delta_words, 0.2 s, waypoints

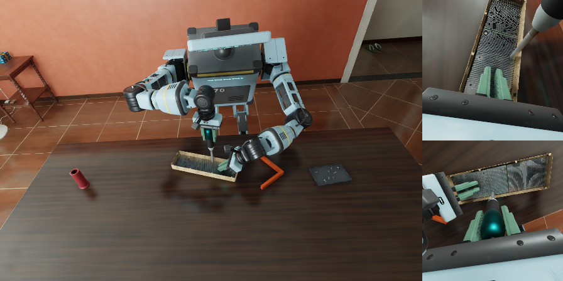R -63 716 758, 0 100 -1, -96 1 27, 34. L -21 858 708, -69 70 19, 27 0 96, 9. Base. Camera 887, -6 69 72, 100 8 0

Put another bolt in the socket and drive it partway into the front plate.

R up 3 near 1 close 15 L right 1 tipright 1 open 1
